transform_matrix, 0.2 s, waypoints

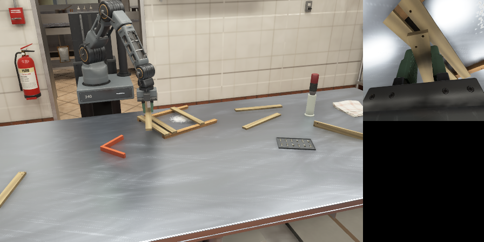R 423 237 79, 1 1 -100, 14 99 1, 26. Base. Camera 1878 52 638, -89 22 -40, 25 97 -2
matrix: -0.990 0.140 0.014 0.423 0.140 0.990 0.008 0.237 -0.013 0.010 -1.000 0.079; gripper: 0.026
base: 0.000 0.000 0.000

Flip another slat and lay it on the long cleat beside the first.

matrix: -0.994 -0.105 0.012 0.398 -0.105 0.994 0.010 0.263 -0.013 0.009 -1.000 0.078; gripper: 0.000
